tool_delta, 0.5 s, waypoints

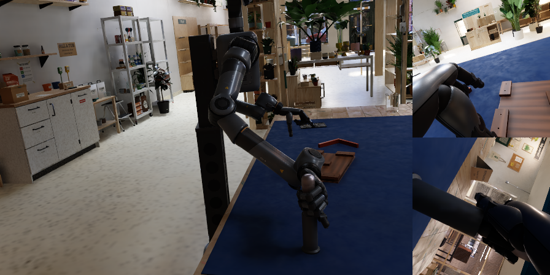R 183 448 867, -78 25 -57, 58 -4 -81, 0, tips 65 97 78, 24 47 89, 6 39 81, -12 34 75. L 398 448 1674, 28 89 -37, -95 30 1, 65, tips 17 10 123, 28 -99 126, 6 -44 75, -13 -40 67. Base. Camera 576, -3 25 97, 99 11 0

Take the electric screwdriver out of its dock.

R490500492499500499500t502499501i500497494m500500492r500501493 L434480491478477510491t500490501i500502499m500500500r500500500 B500500500
